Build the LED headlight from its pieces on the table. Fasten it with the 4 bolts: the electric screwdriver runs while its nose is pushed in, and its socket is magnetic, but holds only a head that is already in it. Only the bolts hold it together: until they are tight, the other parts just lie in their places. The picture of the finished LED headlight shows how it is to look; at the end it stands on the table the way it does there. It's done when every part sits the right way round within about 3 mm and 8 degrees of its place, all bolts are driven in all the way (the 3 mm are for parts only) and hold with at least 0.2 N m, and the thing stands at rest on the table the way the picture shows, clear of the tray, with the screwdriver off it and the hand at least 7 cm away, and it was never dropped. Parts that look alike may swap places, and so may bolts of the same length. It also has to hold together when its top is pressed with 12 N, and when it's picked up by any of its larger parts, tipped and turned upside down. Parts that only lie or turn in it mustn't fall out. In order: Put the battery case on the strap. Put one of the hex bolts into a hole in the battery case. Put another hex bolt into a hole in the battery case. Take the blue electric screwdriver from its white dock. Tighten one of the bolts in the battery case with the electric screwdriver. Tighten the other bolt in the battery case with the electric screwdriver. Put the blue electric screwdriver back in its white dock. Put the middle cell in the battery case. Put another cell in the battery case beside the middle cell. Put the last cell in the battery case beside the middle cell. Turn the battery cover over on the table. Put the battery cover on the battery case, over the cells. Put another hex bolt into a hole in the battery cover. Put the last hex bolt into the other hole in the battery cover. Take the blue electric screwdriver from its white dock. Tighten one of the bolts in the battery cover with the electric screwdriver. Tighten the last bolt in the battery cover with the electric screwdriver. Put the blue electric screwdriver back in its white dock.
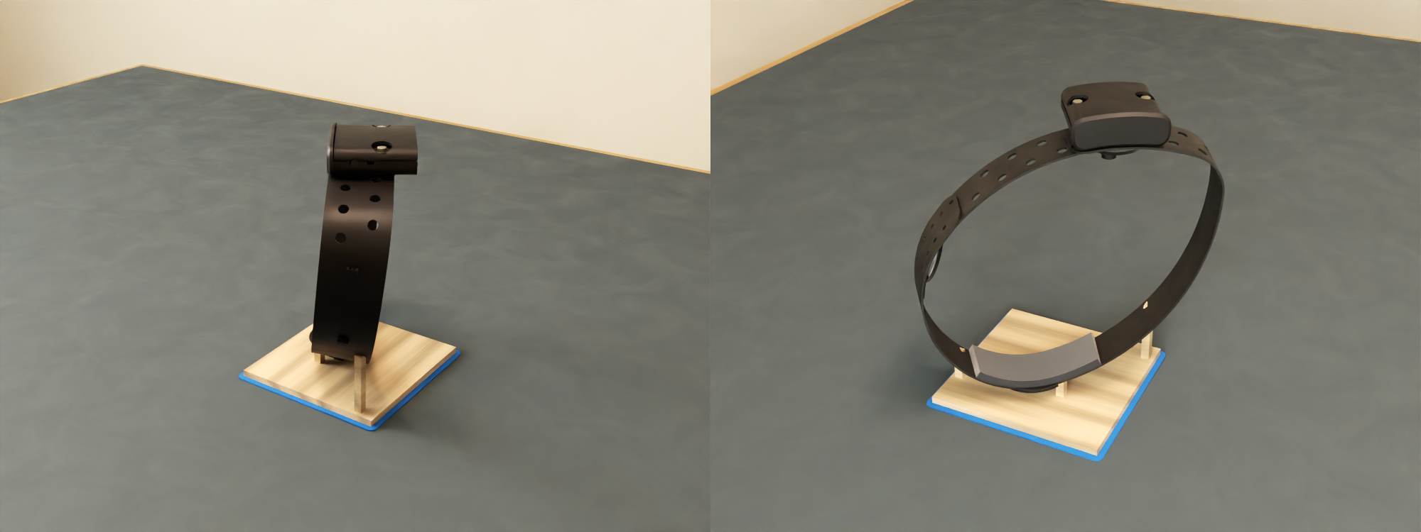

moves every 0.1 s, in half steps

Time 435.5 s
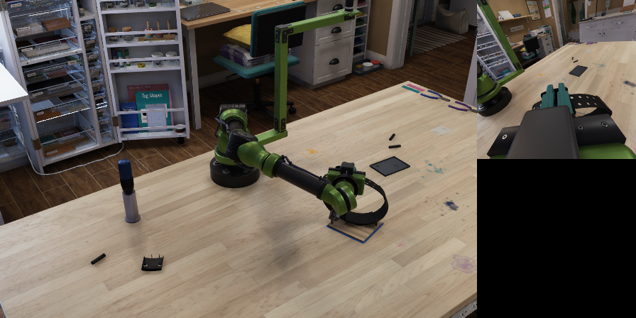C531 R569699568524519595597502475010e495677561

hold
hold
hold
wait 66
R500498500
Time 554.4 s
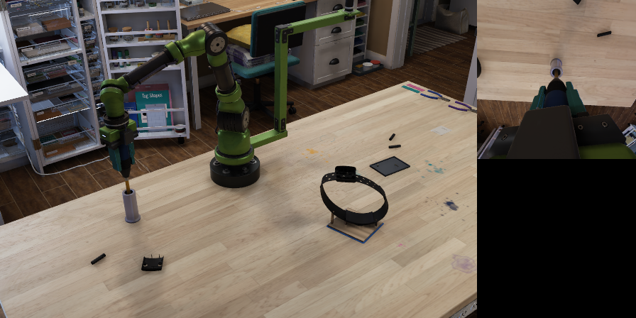C531 R411703579500600500435500424038e476621614

R500558500
R500552500
R500542500
R500532500
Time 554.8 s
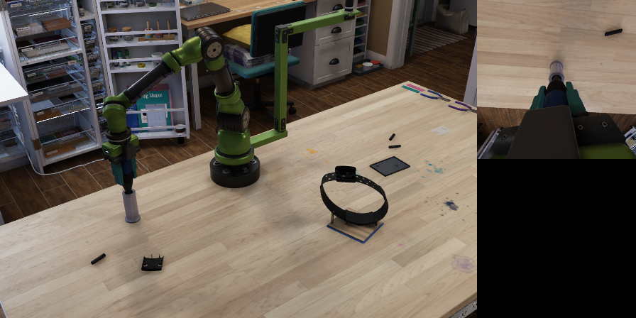C531 R411714578500600500435500424038e474623609

R499522498e499508480
R499514498
R500506500
R498502501
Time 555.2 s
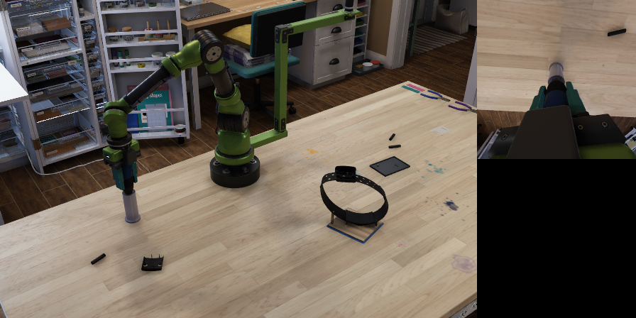C531 R411717578501600499435500424038e473624606

hold
hold
R498498501501500502500
R498498501501500502515
R498500501501500502514
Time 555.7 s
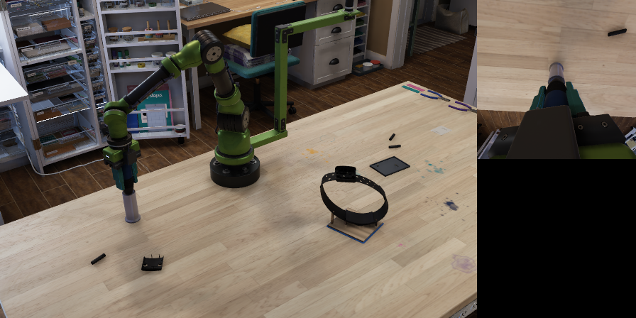C531 R411717578501600500435500424038e473624606

hold
hold
hold
hold
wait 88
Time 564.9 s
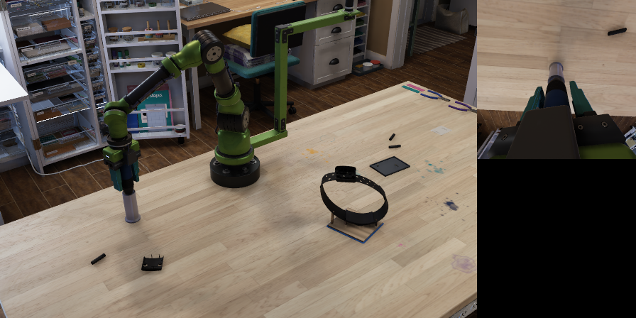C531 R411717578500600500435500424052e474624606

R500492500
R500474500
R500456500
R500442500
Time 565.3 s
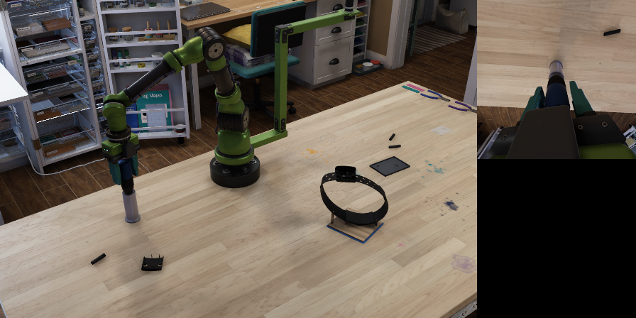C531 R411710578500600500435500424052e475623609

R499430498500502500500
R497420495502504499500
R500424487503512501476
R503436479504524505500
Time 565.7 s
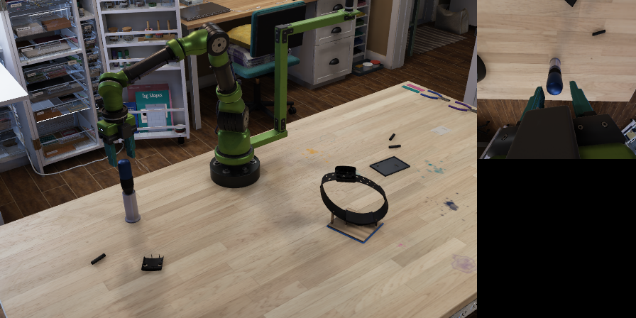C531 R411694576499600501430500429050e477621613

R502458468506536508500
R501486455506546513500e513512463
R496514446503554516500
R491536440500556518500
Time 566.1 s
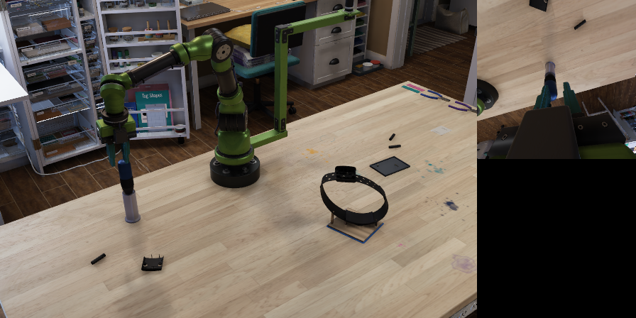C531 R410693566490599507409494458028e479623606

R487552440498556519500
R485566441496554515500
R484574443493552512500
R480578445490548511500
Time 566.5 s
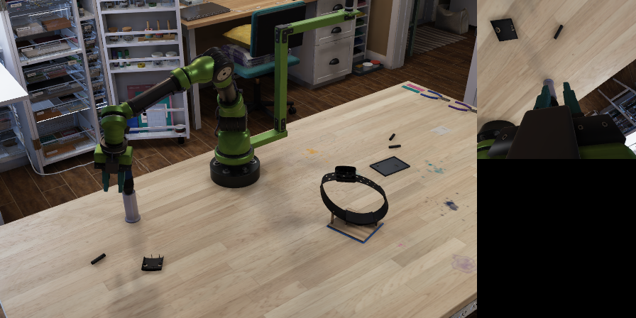C531 R407705555483598509402484493028e480631591

R478578444489546510500
R474580446488546503500
R472582447488546499500
R473580449486546494500
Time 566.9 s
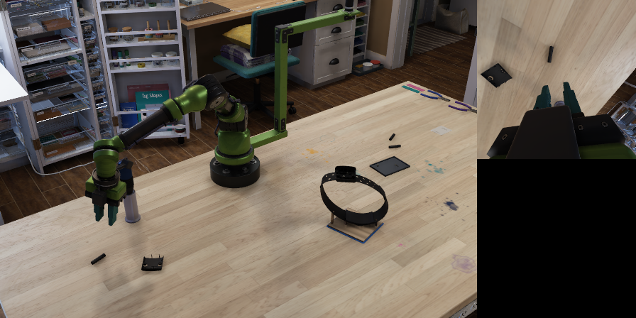C531 R401725541484598508407482533028e475645578

R473574453486544489500
R472564460486540485500e445568473
R477552467488534484500
R482536476490526485500
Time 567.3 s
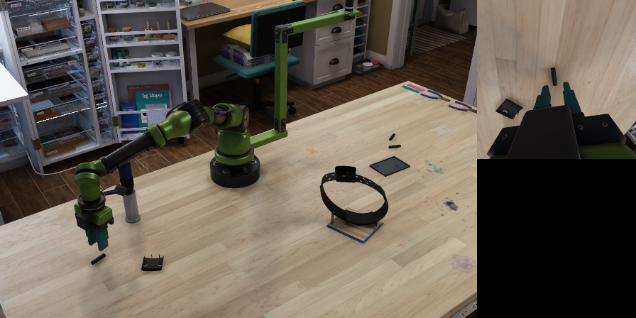C531 R396738533496600502419496558028e464660572

R488520484492516488500
hold
R499500498499502498500
R500500500
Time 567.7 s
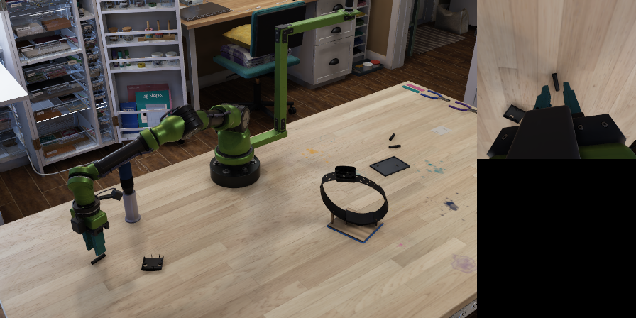C531 R395739531501600500422500563028e459664572

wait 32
R500500500500500500472
R500504500
R500510500
R498516501
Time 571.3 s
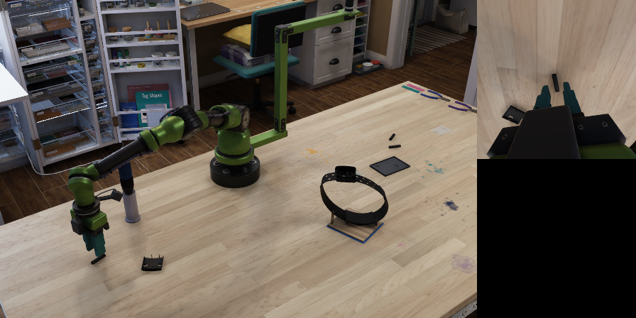C531 R395740531500600500422500563027e459664572

R498516501
R500514500
R500514500
R500512500
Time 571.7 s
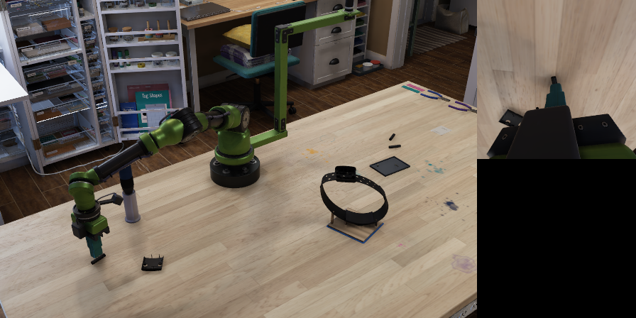C531 R395744532501600500422500563000e458666571

R500510500
R500508500
R500506500
R502504499
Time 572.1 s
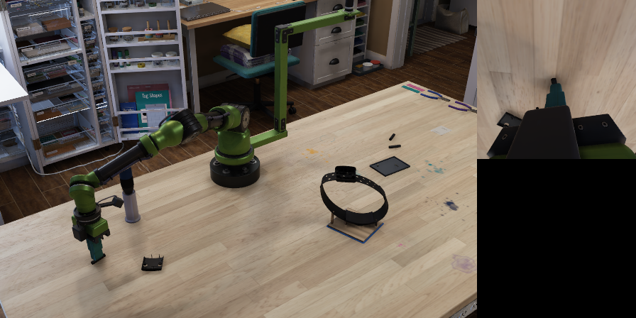C531 R395745532501600500422500563000e458666571

R504502498
R506502495
R508502494
R508502494
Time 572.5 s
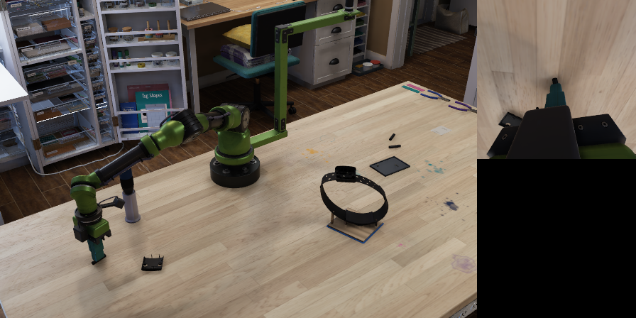C531 R396745531500600500422500563000e459666571

R508502494
R508504494
R508502494
R505500497
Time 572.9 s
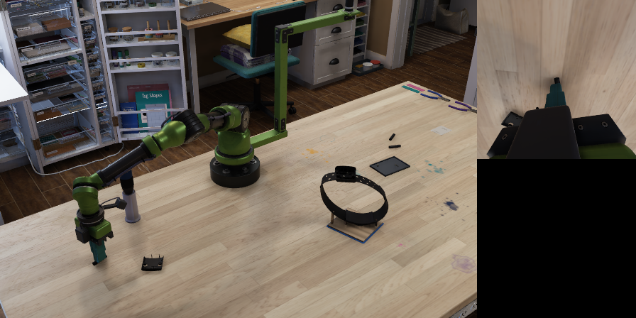C531 R398745529500600500422500563000e460666570

R502496499500500500528
R497488504
R494482505
R492480506
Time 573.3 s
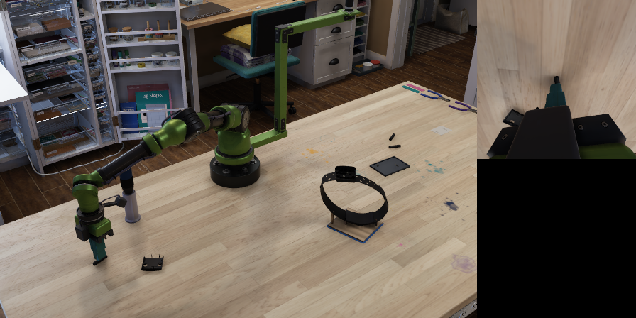C531 R397743530500600500422500563003e460665571

R493478503
R496484502
R498494501
hold
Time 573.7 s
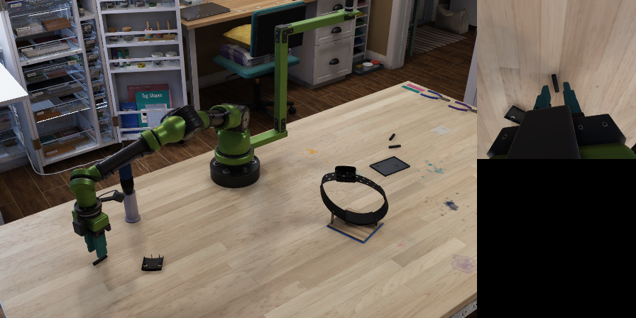C531 R396740530500600500422500563028e459664572

hold
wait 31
R500502500500500500472
R500506500
R500510500
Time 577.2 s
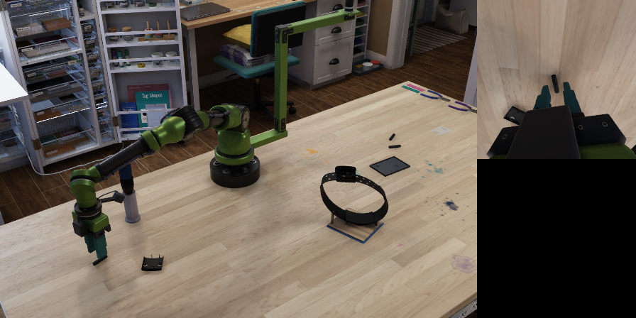C531 R396741530500600500422500563028e459664571

R501512497
R501514497
R502514499
R503512501
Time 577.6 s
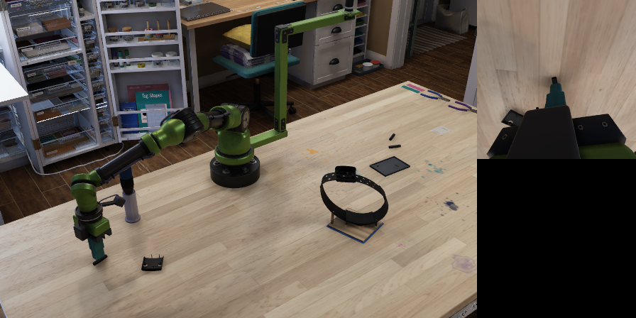C531 R396744530500600500422500563000e459665571

R502508499
R500506500
R500506500
R500506500
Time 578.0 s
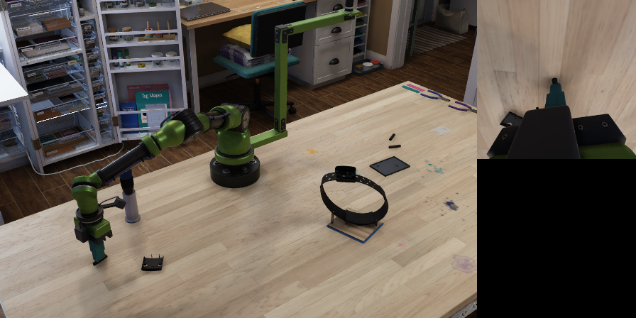C531 R397745530500600500422500563000e459666571

R502502499
R504502498
R504498498
R502494499500500500528
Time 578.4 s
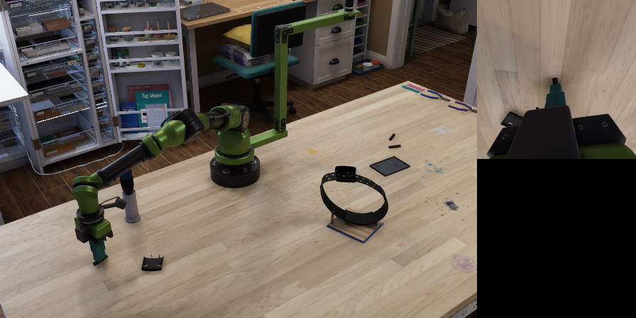C531 R397745530500600500422500563000e459666571

R500486500
R500482500
R498480501
R498480501
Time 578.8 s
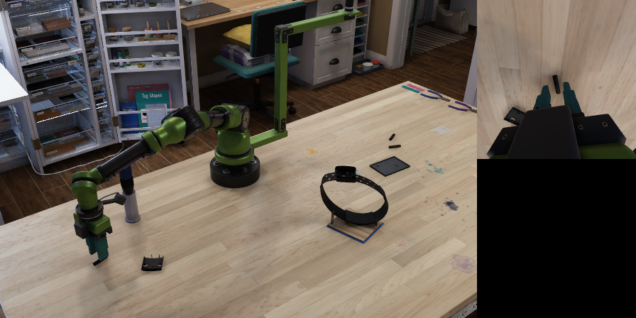C531 R397741530500600500422500563028e460664571

R498486501
hold
hold
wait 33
R500502500500500500487
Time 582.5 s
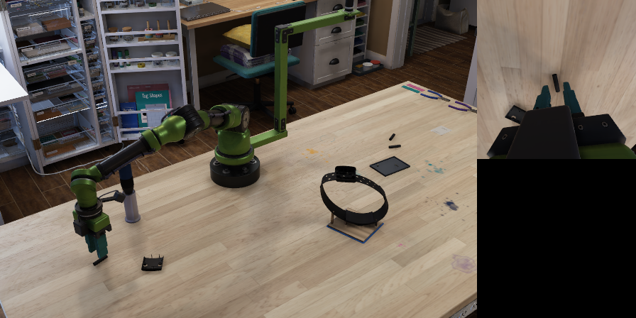C531 R397740530500600500422500563028e460663572

R502512499
R502520499
R502520499
R500518500
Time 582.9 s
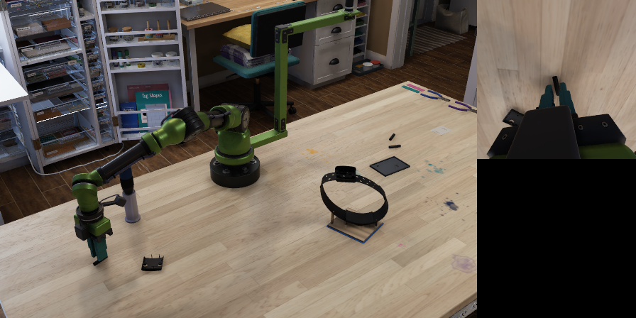C531 R397744530500600500422500563015e459665571

R500516500
R500514500
R500510500
R500506500
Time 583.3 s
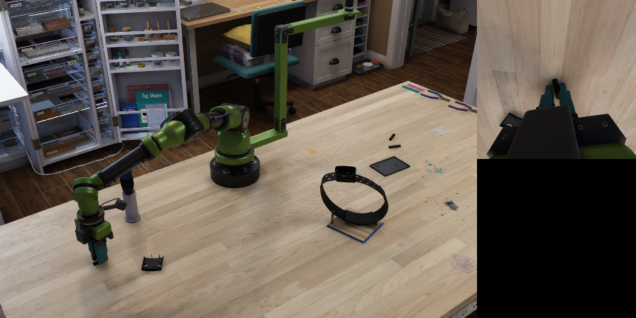C531 R397747530500600500422500563015e459666571

R500504500
hold
hold
hold
Re489490510
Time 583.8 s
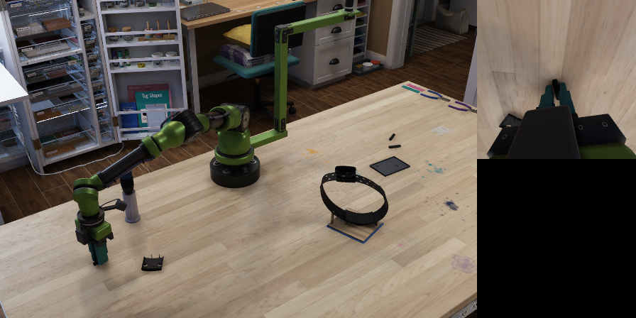C531 R397747530500600500422500563015e459666571

hold
hold
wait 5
R500500500500500500493
hold
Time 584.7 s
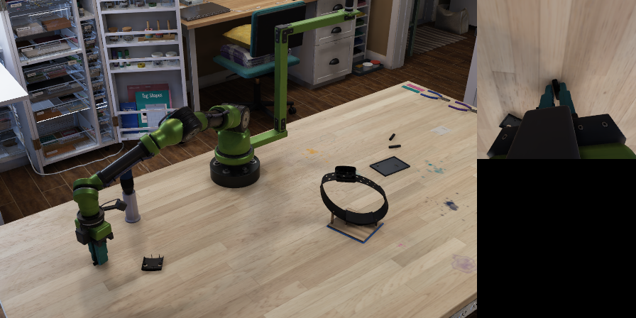C531 R397747530500600500422500563015e458665572

hold
hold
R500498500
R500492500
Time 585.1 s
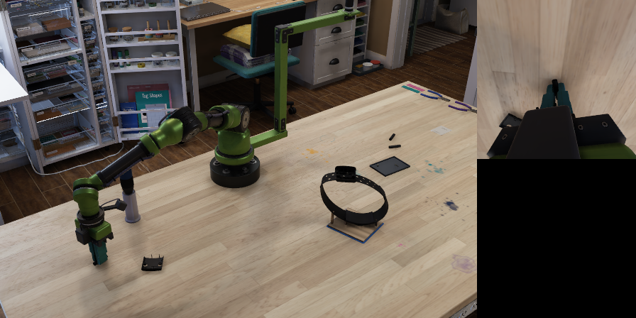C531 R397747530500600500422500563009e458665572

R500482500
R500478500
R502478499
R502484499
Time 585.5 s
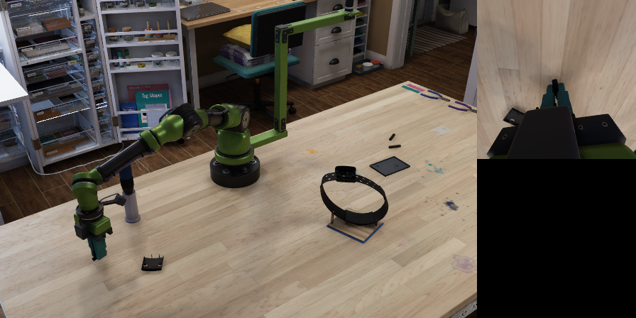C531 R397742530500600500422500563009e458663572

hold
R500500500
hold
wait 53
R506498499499498498500
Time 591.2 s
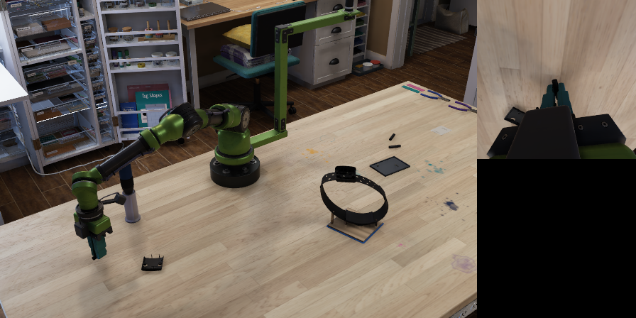C531 R397742530500600500422500563009e458663573

R520492499500494496500
R539482497501490493500
R553474495501486488500
R567468497500482487500
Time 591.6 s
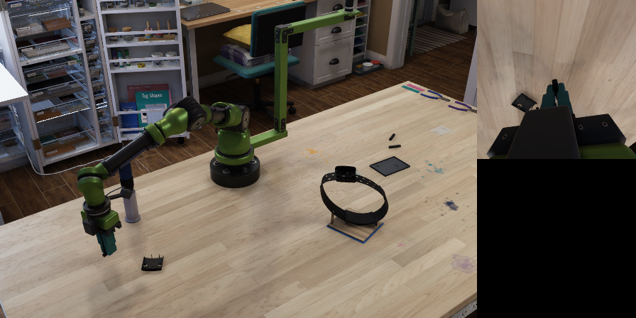C531 R407738529507600500417506556009e461658573

R581464499501478484500
R589460501503476483500
R592458502503474483500
R594458506503474483500
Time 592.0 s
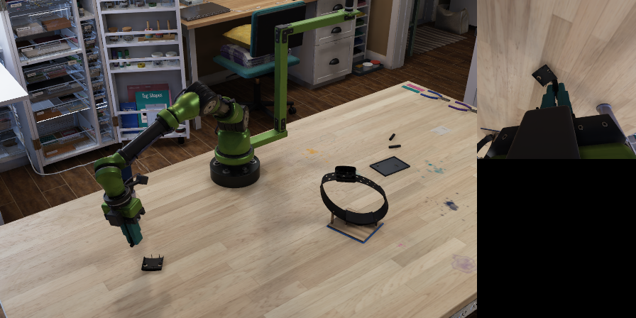C531 R426729529519598504409516540009e469649577

R591458509505474482500
R590458512507474481500
R590458512507476483500
R587458516507476483500
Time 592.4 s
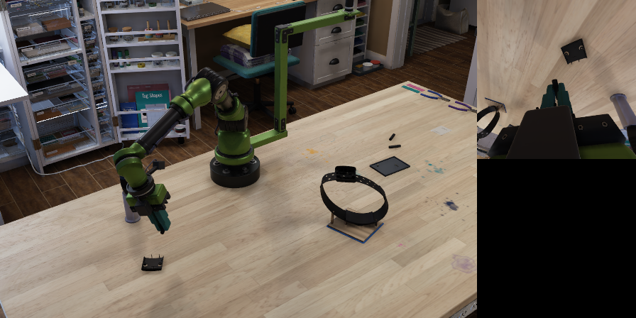C531 R446720532529595512406526523009e475641581

R587458520507476483500
R588458522508476485500e531476518
R586458527510476484500
R585458530510474484500
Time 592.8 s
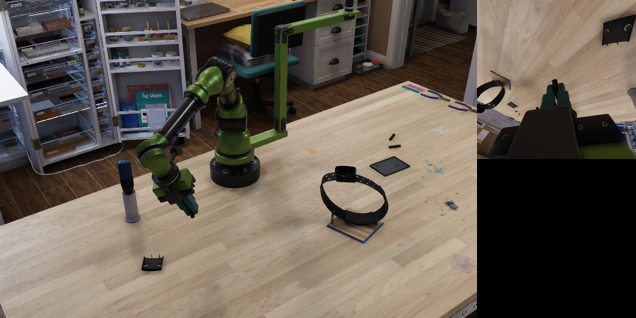C531 R465710537537590524407536507009e482636586

R586458532511476486500
R586458536512476488500
R583458540512476488500
R583460544512476488500
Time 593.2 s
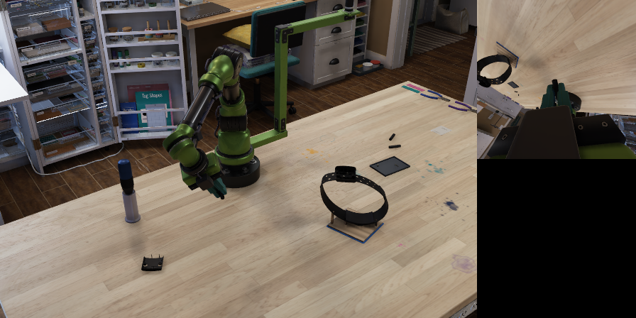C531 R484701546539584538411545494009e487630592

R582460547512478488500
R579460549512478488500
R574462549513478489500
R570464549514480491500
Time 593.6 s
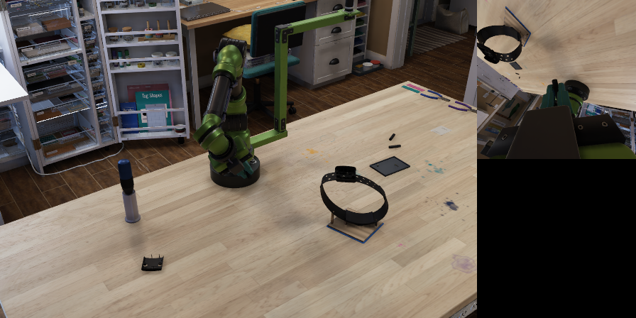C531 R501693556538577552417552483009e491626599

R562466546512482492500
R550470540510484493500
R538478533508486494500
R526486523505492497500
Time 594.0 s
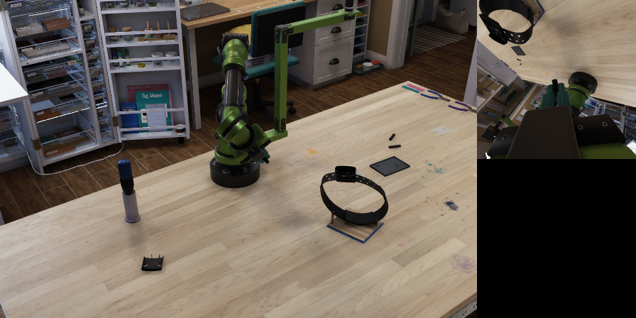C531 R511687565535571561421557478009e493624604

R512494512504496498500
hold
hold
hold
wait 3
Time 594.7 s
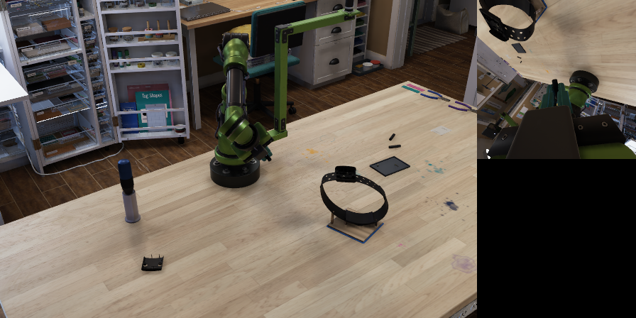C531 R512687565535571562422558478009e493623604

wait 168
R513500498496504502500
R530498497494506505500
R547496497488510508500
R561496497485514510500
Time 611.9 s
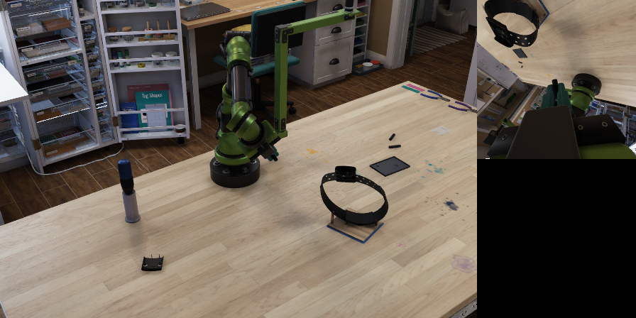C531 R516686565535574558420555478009e495622607

R572494497484518512500
R580494495483522515500
R584494495481524516500
R587496496481526516500
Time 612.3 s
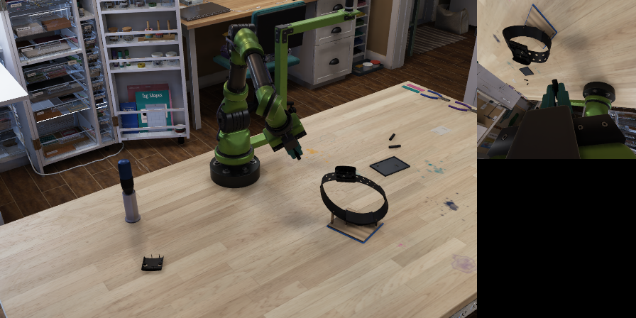C531 R535685564533585541411542485009e498620615

R586502494479528517500
R583508493478528519500
R580518495478526519500
R573526496476526520500
